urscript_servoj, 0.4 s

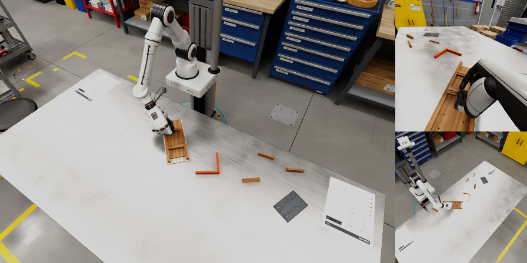R joints 0 27 119 -95 -54 104, 517 196 812, -33 34 -88, 73 68 -1, 0, tips 24 52 155, 26 81 157, 9 63 92, -14 60 82, -31 59 74. Torso joints 467. Base. Camera 1157 757 1847, -53 -33 -78, -52 86 0
servoj([-0.0056, 0.4728, 2.0845, -1.6549, -0.9401, 1.8090])
rq_move(255)
set_thumb([0.024, 0.052, 0.155])
set_index([0.026, 0.081, 0.157])
set_middle([0.009, 0.063, 0.092])
set_ring([-0.014, 0.060, 0.082])
set_little([-0.031, 0.059, 0.074])
set_torso([0.467])
set_base([0.000, 0.000, 0.0000])

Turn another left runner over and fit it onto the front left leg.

servoj([-0.0050, 0.4790, 2.0864, -1.6440, -0.9367, 1.7955])
set_thumb([0.024, 0.055, 0.153])
set_index([0.026, 0.077, 0.155])
set_middle([0.009, 0.062, 0.092])
set_little([-0.030, 0.058, 0.074])
set_base([0.000, 0.000, -0.0001])
